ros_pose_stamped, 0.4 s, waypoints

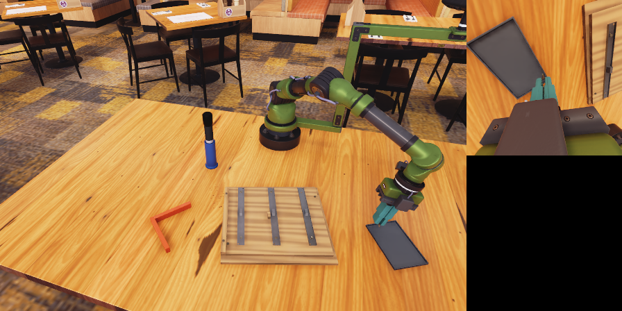R 392 361 56, 11 -25 -96, 18 -95 27, 6. Camera 1059 164 720, -75 -26 -60, -31 95 -2
pose: {position: {x: 0.3917, y: 0.3611, z: 0.0558}, orientation: {x: 0.986, y: 0.097, z: 0.041, w: 0.131}}
gripper: {position: 0.0061}

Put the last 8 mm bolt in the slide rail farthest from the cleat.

pose: {position: {x: 0.3704, y: 0.3062, z: 0.0682}, orientation: {x: 0.920, y: 0.298, z: -0.011, w: 0.255}}
gripper: {position: 0.0003}
